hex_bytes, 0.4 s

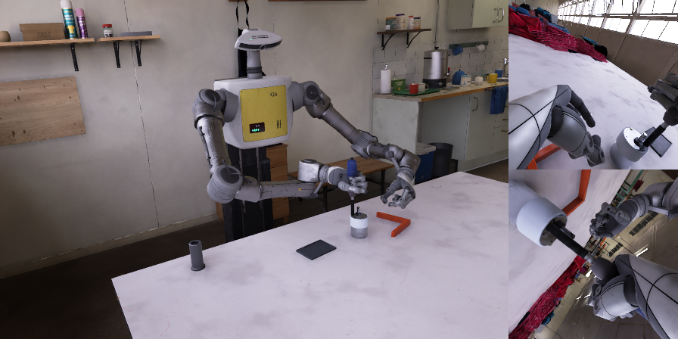R 328 474 1221, 25 4 -97, 97 6 25, 0, tips 23 68 113, 22 43 71, 6 42 71, -9 35 69. L 443 569 1320, -77 57 -28, -34 0 94, 6, tips 17 -35 122, 18 -67 123, 7 -47 80, -11 -44 71. Base. Camera 1427, -2 29 96, 100 7 0

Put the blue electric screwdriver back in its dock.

7817F77FA800800800FFF8008008007FE8027F27F27FE80A800800800804804800800800800F25800800800800800800800800800800800800800800800
